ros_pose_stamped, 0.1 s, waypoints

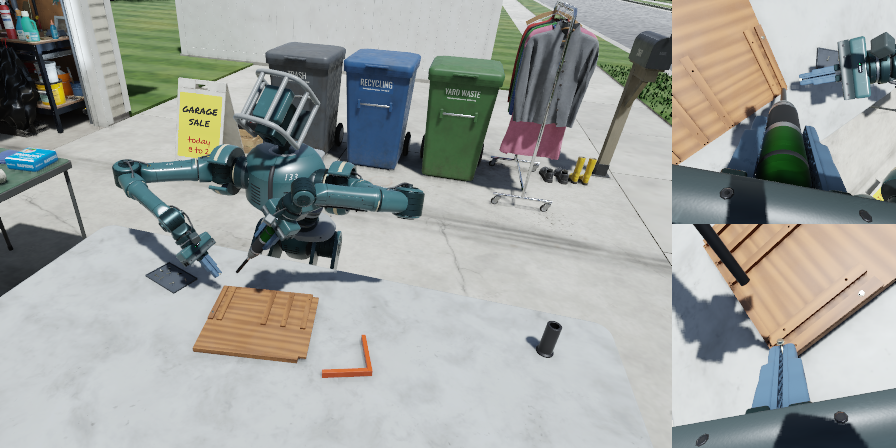R 382 -92 82, 1 64 -77, 95 -25 -19, 2. L 388 76 243, 0 -57 -82, -47 -73 50, 35. Base. Camera 1360 533 930, -83 -21 -51, -27 96 4
right_pose: {position: {x: 0.3825, y: -0.0918, z: 0.0818}, orientation: {x: -0.764, y: -0.551, z: -0.202, w: 0.270}}
right_gripper: {position: 0.0016}
left_pose: {position: {x: 0.3881, y: 0.0764, z: 0.2427}, orientation: {x: 0.927, y: -0.230, z: 0.073, w: 0.288}}
left_gripper: {position: 0.0350}
base: {forward: 0.0000, left: 0.0000, turn_left: 0.000}

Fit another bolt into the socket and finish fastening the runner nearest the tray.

right_pose: {position: {x: 0.3846, y: -0.0680, z: 0.0871}, orientation: {x: -0.691, y: -0.619, z: -0.251, w: 0.276}}
right_gripper: {position: 0.0000}
left_pose: {position: {x: 0.3884, y: 0.0763, z: 0.2437}, orientation: {x: 0.926, y: -0.230, z: 0.074, w: 0.289}}
left_gripper: {position: 0.0000}
base: {forward: 0.0003, left: -0.0002, turn_left: 0.000}
